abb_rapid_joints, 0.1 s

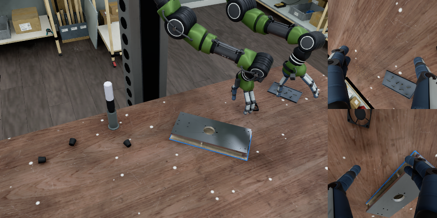R joints -28 37 44 22 -107 43, 558 60 845, 10 -4 -99, 97 -24 10, 90, tips 0 -54 146, 12 53 147, -12 53 147. L joints 4 32 63 11 -108 22, 685 251 900, 39 9 -92, -82 -41 -39, 126, tips 0 75 145, 12 -74 147, -12 -74 147. Torso joints 700. Base. Camera 1125 -775 1683, -59 44 -68, 58 81 2
T_ROB_R: MoveAbsJ [-27.5,37.0,44.3,22.2,-107.1,43.5], vmax, fine, tool0;
T_ROB_R: g_MoveTo 89.7;
T_ROB_R: Set_thumb [0.0,-54.1,145.8];
T_ROB_R: Set_index [11.5,52.7,146.9];
T_ROB_R: Set_middle [-11.5,52.7,146.9];
T_ROB_L: MoveAbsJ [3.8,32.0,62.6,11.1,-108.5,22.2], vmax, fine, tool0;
T_ROB_L: g_MoveTo 126.1;
T_ROB_L: Set_thumb [0.0,75.2,145.4];
T_ROB_L: Set_index [11.5,-74.1,146.5];
T_ROB_L: Set_middle [-11.5,-74.1,146.5];
Set_torso [700.0];
Set_base [0.0,0.0,0.0];

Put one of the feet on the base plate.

T_ROB_R: MoveAbsJ [-32.7,31.6,51.9,28.1,-99.9,59.3], vmax, fine, tool0;
T_ROB_R: g_MoveTo 69.5;
T_ROB_R: Set_thumb [0.0,-43.1,145.8];
T_ROB_R: Set_index [11.5,41.7,146.9];
T_ROB_R: Set_middle [-11.5,41.7,146.9];
T_ROB_L: MoveAbsJ [7.5,28.5,66.5,19.6,-109.2,38.9], vmax, fine, tool0;
